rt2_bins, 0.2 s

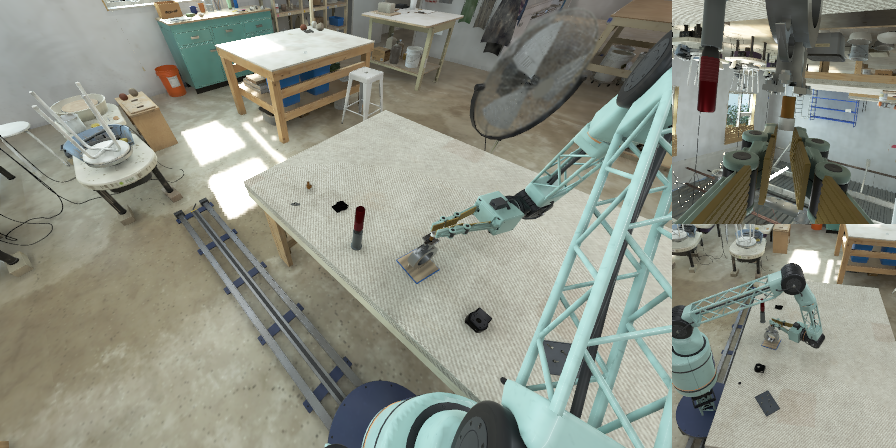R 593 -6 224, -46 88 -9, -89 -46 2, 16. Base. Head 12 50. Camera 55 226 820, 63 13 -77, 21 -98 0

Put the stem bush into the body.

0 128 129 125 128 128 127 242 128 128 128 128 128
